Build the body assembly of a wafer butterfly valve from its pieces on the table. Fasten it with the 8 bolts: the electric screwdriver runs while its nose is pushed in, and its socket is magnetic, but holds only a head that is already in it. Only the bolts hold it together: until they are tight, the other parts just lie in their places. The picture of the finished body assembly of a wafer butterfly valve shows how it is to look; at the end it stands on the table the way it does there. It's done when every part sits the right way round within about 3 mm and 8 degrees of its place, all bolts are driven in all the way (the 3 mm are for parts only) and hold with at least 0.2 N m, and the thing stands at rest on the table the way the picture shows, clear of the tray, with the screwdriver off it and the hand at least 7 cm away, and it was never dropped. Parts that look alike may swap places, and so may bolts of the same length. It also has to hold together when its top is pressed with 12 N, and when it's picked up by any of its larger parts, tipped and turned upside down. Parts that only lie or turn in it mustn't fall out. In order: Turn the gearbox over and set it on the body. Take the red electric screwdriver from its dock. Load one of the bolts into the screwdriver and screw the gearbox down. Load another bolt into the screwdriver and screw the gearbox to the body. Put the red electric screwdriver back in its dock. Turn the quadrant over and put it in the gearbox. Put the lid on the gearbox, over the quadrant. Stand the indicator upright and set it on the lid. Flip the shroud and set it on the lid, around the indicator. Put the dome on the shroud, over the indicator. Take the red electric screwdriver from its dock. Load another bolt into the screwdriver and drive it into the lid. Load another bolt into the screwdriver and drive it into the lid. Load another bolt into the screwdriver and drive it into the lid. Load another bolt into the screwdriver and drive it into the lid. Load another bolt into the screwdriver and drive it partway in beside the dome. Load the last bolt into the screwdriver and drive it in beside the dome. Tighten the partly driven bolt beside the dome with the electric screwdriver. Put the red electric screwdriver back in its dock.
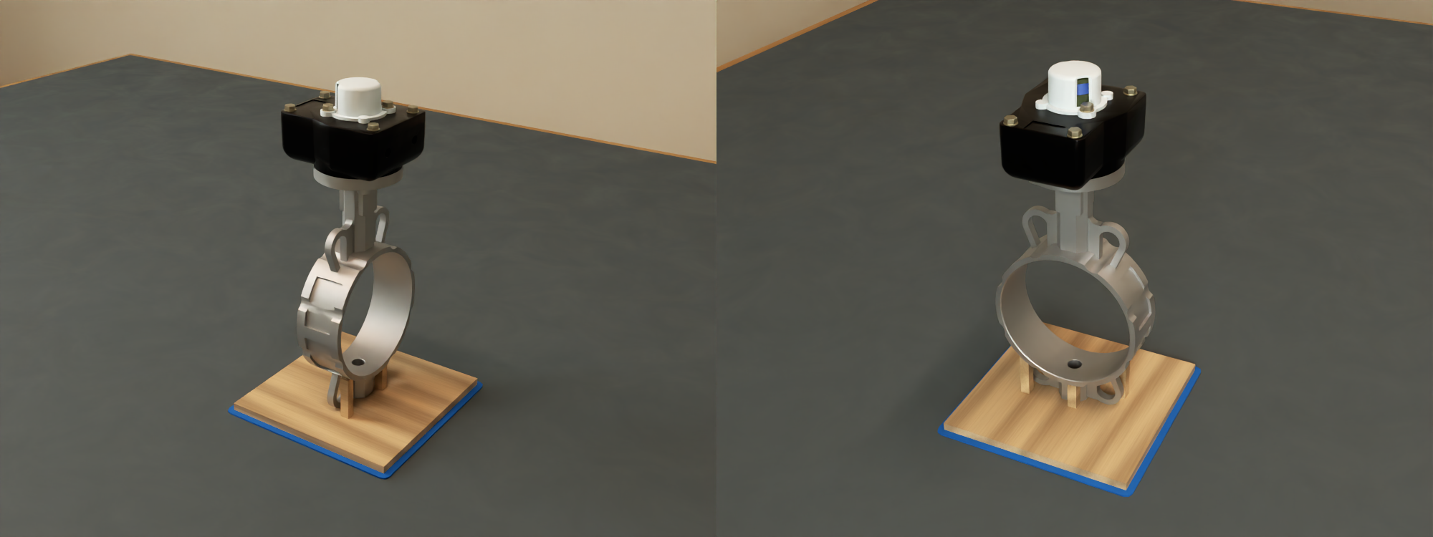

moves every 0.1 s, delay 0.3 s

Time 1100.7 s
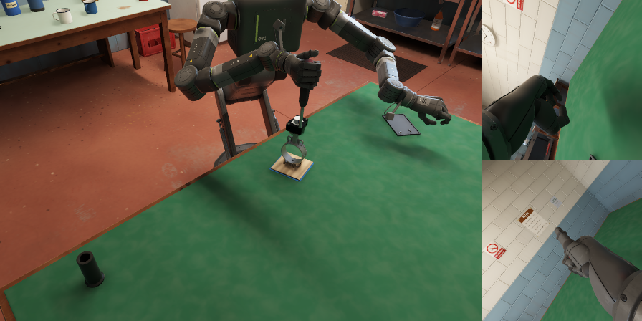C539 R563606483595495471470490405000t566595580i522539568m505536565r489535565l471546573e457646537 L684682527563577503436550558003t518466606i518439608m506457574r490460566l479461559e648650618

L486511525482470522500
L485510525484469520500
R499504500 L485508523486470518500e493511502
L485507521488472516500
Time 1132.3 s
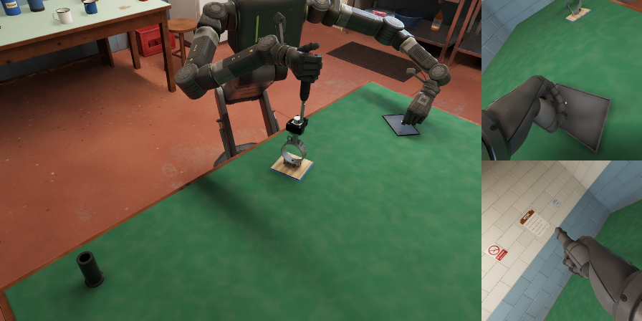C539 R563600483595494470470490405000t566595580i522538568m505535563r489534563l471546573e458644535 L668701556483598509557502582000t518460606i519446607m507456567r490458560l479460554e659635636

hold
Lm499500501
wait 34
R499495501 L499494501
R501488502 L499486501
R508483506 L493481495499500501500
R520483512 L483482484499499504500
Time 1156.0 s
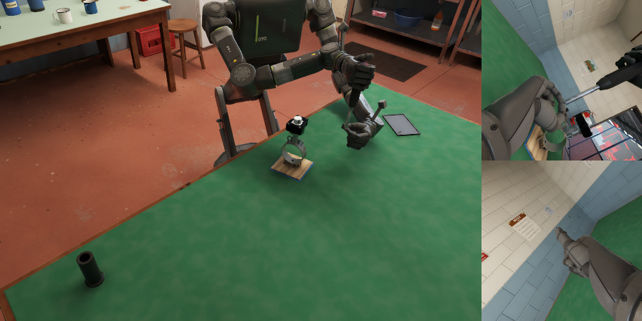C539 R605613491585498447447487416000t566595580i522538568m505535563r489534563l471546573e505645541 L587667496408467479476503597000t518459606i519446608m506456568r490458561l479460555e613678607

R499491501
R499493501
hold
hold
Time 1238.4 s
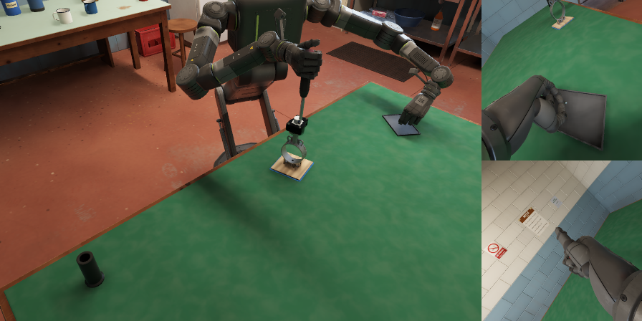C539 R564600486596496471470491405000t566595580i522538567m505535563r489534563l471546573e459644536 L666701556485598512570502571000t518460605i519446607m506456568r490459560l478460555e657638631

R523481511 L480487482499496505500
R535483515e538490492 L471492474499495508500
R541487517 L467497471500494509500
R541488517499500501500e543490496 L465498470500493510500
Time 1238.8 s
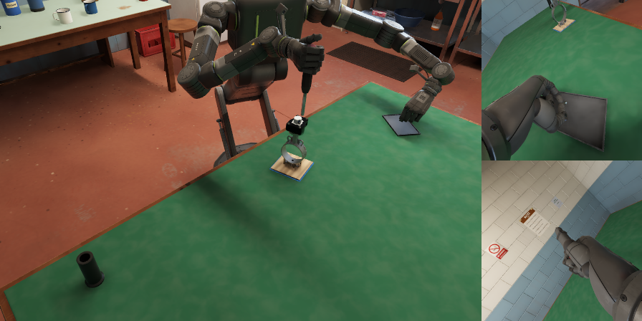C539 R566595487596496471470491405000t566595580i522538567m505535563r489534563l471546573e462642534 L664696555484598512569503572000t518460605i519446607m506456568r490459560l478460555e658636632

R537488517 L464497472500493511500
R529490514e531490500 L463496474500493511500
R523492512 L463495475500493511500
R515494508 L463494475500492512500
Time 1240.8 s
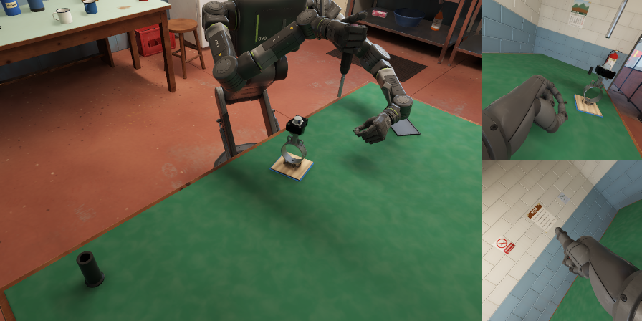C539 R594587499596496471471490405000t566595580i522538567m505535563r489534563l471546573e491635533 L600680508411545495509528596000t518460605i519446607m506456568r490459560l478460555e640656609

L485489491507494520500e478521498
L487489491506495519500
L489490492506495519500
L491491492506496518500e481516498
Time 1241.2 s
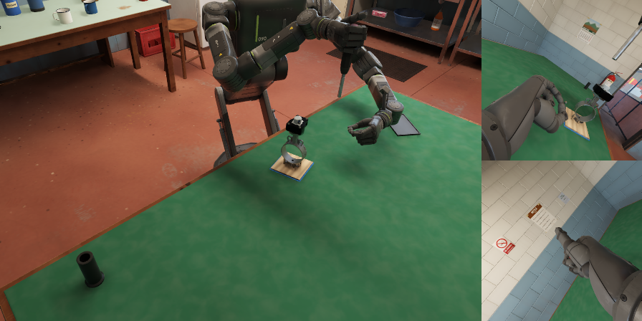C539 R594587499596496471471490405000t566595580i522538567m505535563r489534563l471546573e492635533 L592675503403521490494521598000t518460605i519446607m506456568r490459560l478460555e634663608

L493493494506496517500
L494494495504497514500
L496494497503497511500e485510500
L498495498503498509500
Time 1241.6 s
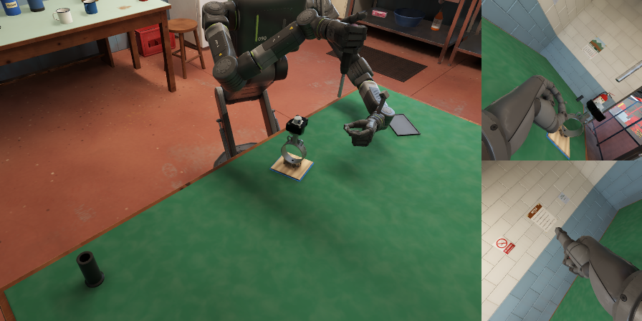C539 R594587499596496471471490405000t566595580i522538567m505535563r489534563l471546573e492635533 L588670499401495484483509598000t518460605i519446607m506456568r490459560l478460555e626670608

L498497499502499506500
L499498499501499503500
hold
hold
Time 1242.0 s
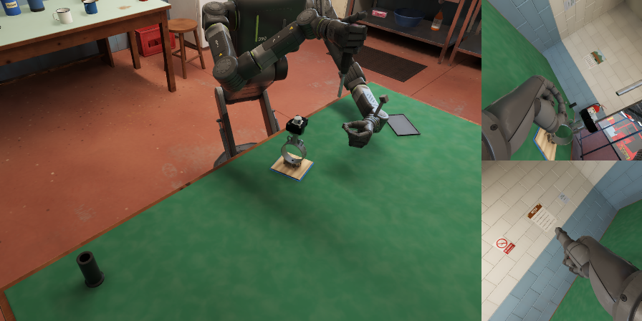C539 R594586499596496471471490405000t566595580i522538567m505535563r489534563l471546573e492635533 L587668497404479479479501598000t518460605i519446607m506456568r490459560l478460555e620674608

hold
hold
hold
L499498501
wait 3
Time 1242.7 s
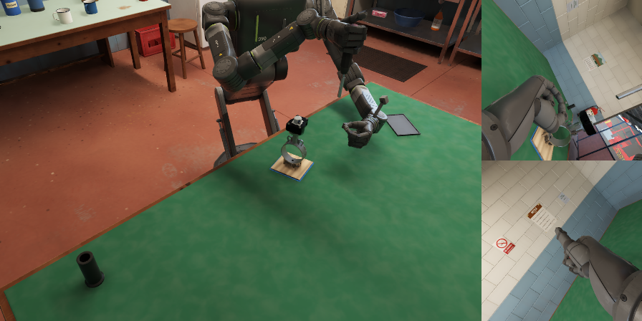C539 R594587499596496471471490405000t566595580i522538567m505535563r489534563l471546573e492635533 L587668497405477478478499598000t518460605i519446607m506456568r490459560l478460555e620675608

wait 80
R500501500
R504507498500499500500e500502501
R508514496501498500500
R512521493501496499500
R513527492502495499500e501515505
R512531492502494499500
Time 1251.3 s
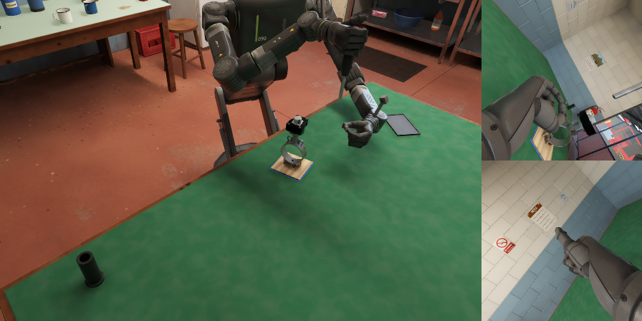C539 R596589498596496472471490405000t566595580i522538567m505535563r489534563l471546573e492636533 L587668497405477478478499598000t518460605i519446607m506456568r490459560l478460555e620675608

R508530494501495499500e497516505
R504528497501497499500
R501523499
R499515501e497509504
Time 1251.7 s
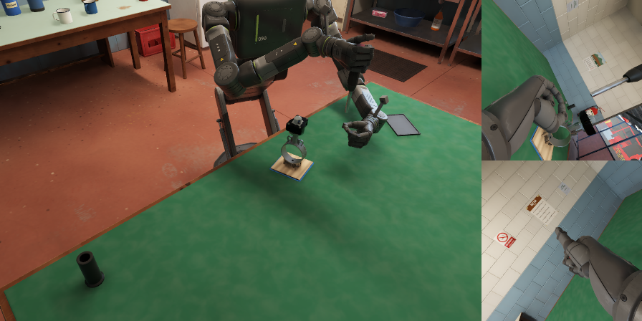C539 R601599495597495478477493403000t566595580i522538567m505535563r489534563l471546573e492642535 L587668496405477478478499598000t518460605i519446607m506456568r490459560l478460555e620675608

R499508501
R499504501
R499503501
hold
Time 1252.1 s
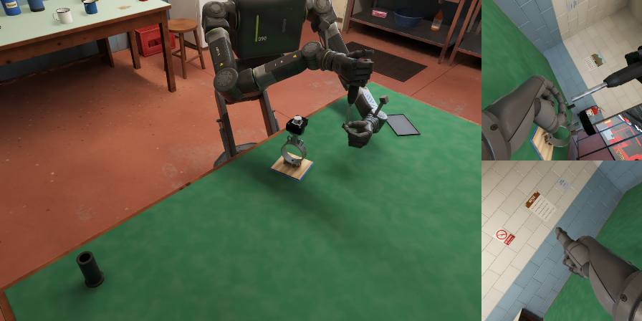C539 R602609494598494480480494402000t566595580i522538567m505535563r489534563l471546573e491648538 L587668497405477478478499598000t518460605i519446607m506456568r490459560l478460555e620675608

hold
hold
hold
hold
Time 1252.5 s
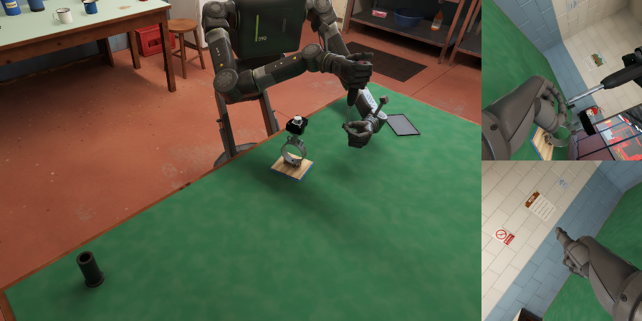C539 R602611495598494480480494402000t566595580i522538567m505535563r489534563l471546573e491649538 L587668497405477478478499598000t518460605i519446607m506456568r490459560l478460555e620675608

hold
hold
hold
Li500501500
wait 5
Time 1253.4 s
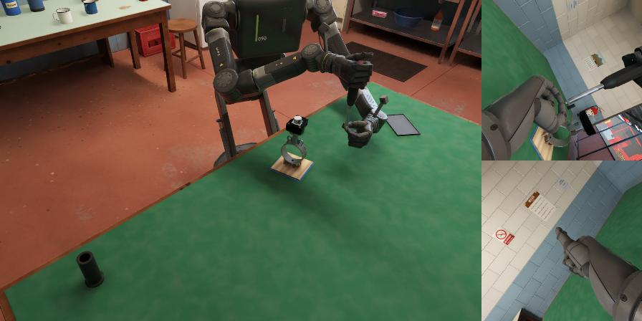C539 R602611494598494480480494402000t566595580i522538567m505535563r489534563l471546573e491649538 L587668497405477478478499598000t518460605i519446608m506456568r490459560l478460555e620675608

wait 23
R499499501
hold
R499500501
R499500501
R499500501
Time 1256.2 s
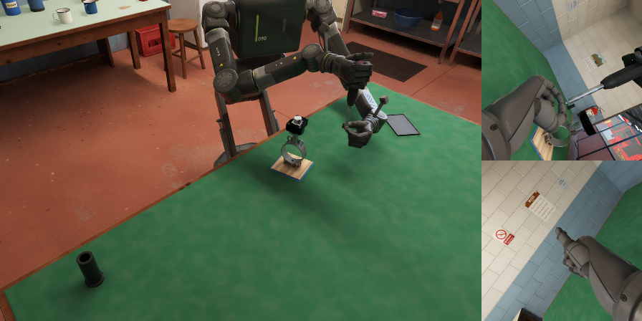C539 R602611495598494480480494402000t566595580i522538567m505535563r489534563l471546573e491649538 L587668497405477478478499598000t518460605i519446608m506456568r490459560l478460555e620675608

R499500501
R499500500
R499500500
hold
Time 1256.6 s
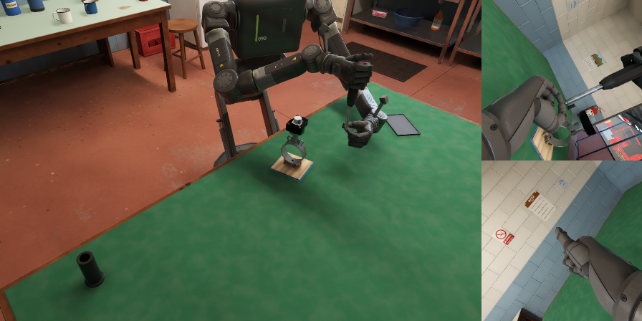C539 R602611495598494480480494402000t566595580i522538567m505535563r489534563l471546573e491649538 L587668497405477478478499598000t518460605i519446608m506456568r490459560l478460555e620675608

hold
R499498502
hold
R498499502
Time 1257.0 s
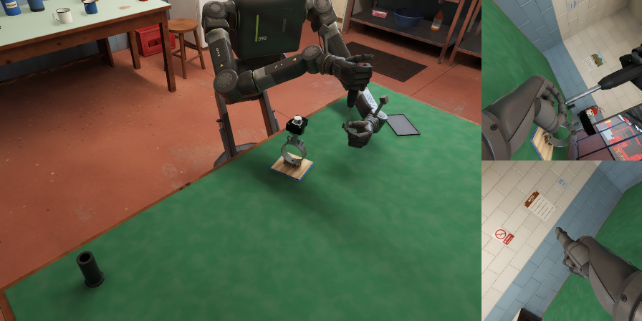C539 R603612494598494480480494402000t566595580i522538567m505535563r489534563l471546573e491650539 L587668497405477478478499598000t518460605i519446608m506456568r490459560l478460555e620675608

R498499501
R498499500
hold
R499498500
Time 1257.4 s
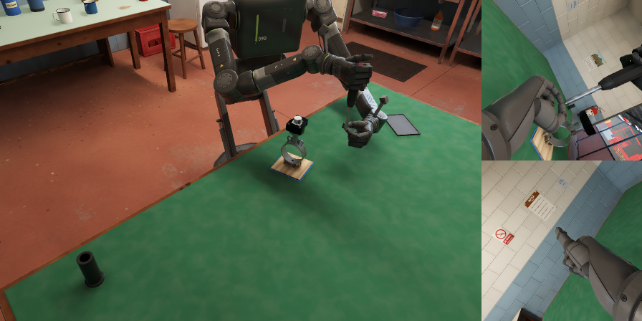C539 R603612495598494480480494402000t566595580i522538567m505535563r489534563l471546573e491650539 L587668497405477478478499598000t518460605i519446608m506456568r490459560l478460555e620675608

R499499500
R499499501
R499500502 Li500502499
hold
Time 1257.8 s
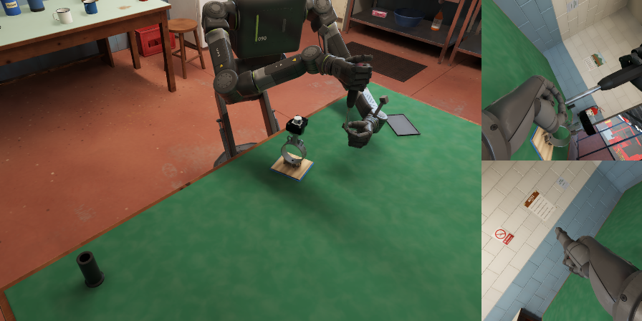C539 R602612494598494480480494402000t566595580i522538567m505535563r489534563l471546573e491650539 L587668497405477478478499598000t518460605i519446608m506456568r490459560l478460555e620675608

hold
R499498501
R499496501
R499494501
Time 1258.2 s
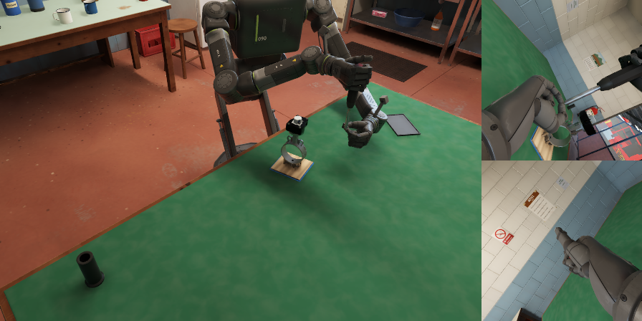C539 R603613494598494480480494402000t566595580i522538567m505535563r489534563l471546573e491650539 L587668497405477478478499598000t518460605i519447608m506456568r490459560l478460555e620675608

R499492501
R498491501e499493496
hold
hold
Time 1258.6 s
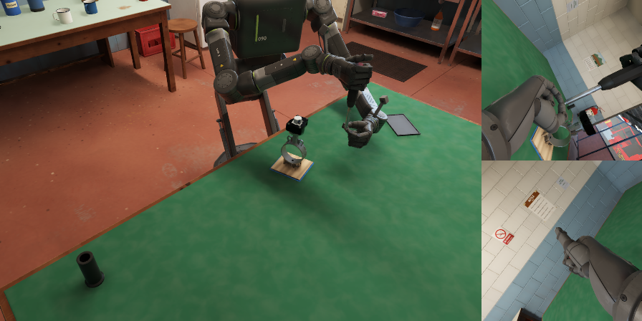C539 R603612494598494480480494402000t566595580i522538567m505535563r489534563l471546573e491650539 L587668497405477478478499598000t518460605i519447608m506456568r490459560l478460555e620675608

hold
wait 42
Lt501499500
hold
hold
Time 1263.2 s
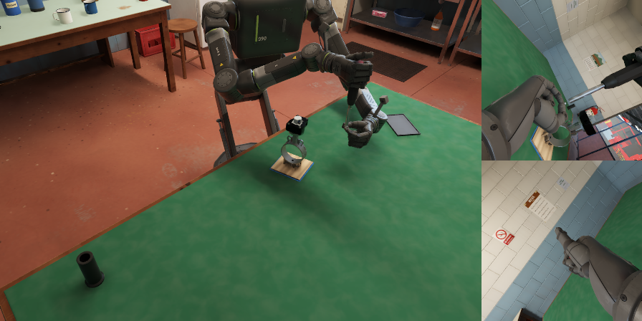C539 R602610494598494480480494402000t566595580i522538567m505535563r489534563l471546573e491649538 L587668497405477478478499598000t518460605i519447608m506456568r490459560l478460555e620675608

hold
hold
hold
hold
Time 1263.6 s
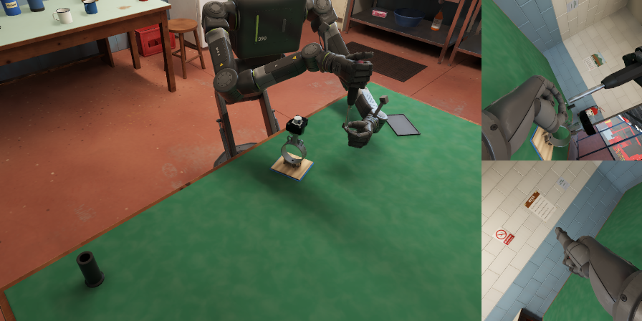C539 R602610494598494480480494402000t566595580i522538567m505535563r489534563l471546573e491649538 L587668497405477478478499598000t518460606i519447607m506456568r490459560l478460555e620675608

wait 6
Lt500498499
hold
hold
hold
hold
hold
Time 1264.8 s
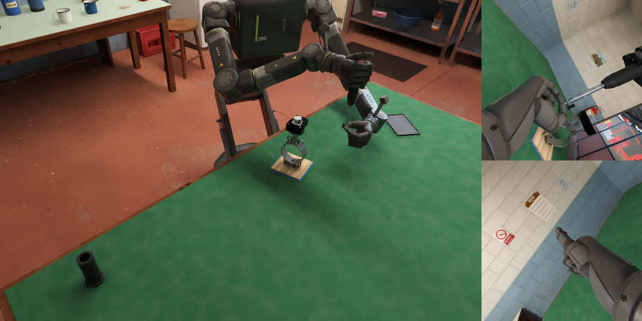C539 R602610494598494480480494402000t566595580i522538567m505535563r489534563l471546573e491649538 L587668497405477478478499598000t518460606i519447608m506456568r490459560l478460555e620675608

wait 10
R498498500500501500500
R494498499500503498500
R491499498500505497500
R491499499500506497500
R494498500500505498500
R496498501500503498500
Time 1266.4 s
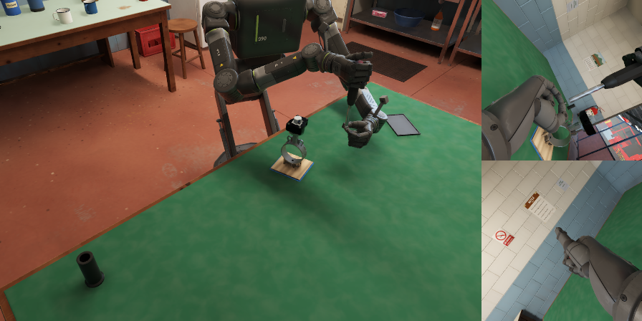C539 R602610494597493478478494403000t566595580i522538567m505535563r489534563l471546573e491649538 L587668497405477478478499598000t518460606i519447608m506456568r490459560l478460555e620675608

R496499500501502499500
hold
hold
hold
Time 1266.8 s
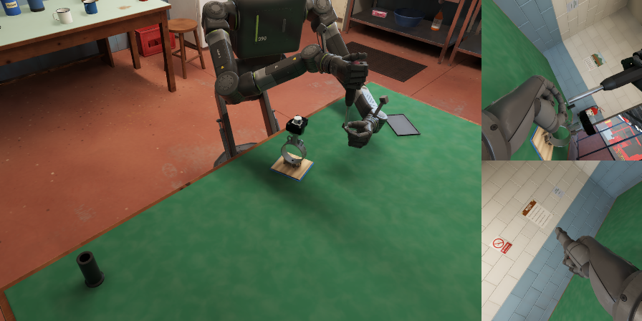C539 R599610493595489472471495404000t566595580i522538567m505535563r489534563l471546573e492652540 L587668497405477478478499598000t518460606i519447608m506456568r490459560l478460555e620675608

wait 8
R499498501
hold
Lt499498499
hold
hold
Lt500498499
